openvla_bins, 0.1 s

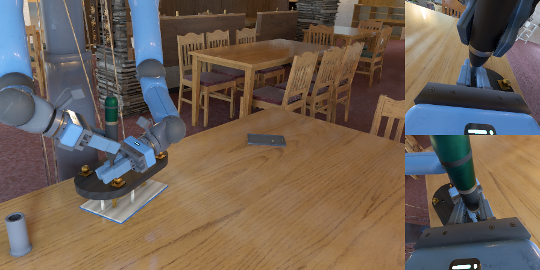R -215 20 866, 72 34 61, 46 42 -78, 30. L -237 96 885, -69 50 -52, -71 -37 60, 14. Base. Camera 573, 3 -92 -38

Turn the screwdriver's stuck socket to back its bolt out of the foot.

128 128 128 128 128 128 55 128 128 128 129 121 125 0 128 128 128
